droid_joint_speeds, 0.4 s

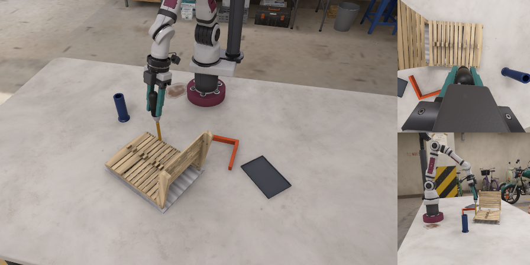R joints 13 8 123 -17 39 10, 352 -101 187, 23 -13 -96, -46 -89 1, 31. Camera 993 191 765, -69 -16 -70, -22 98 -1

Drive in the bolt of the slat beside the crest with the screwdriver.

[0.00, 0.05, 0.04, 0.01, -0.10, 0.05, 1.00]
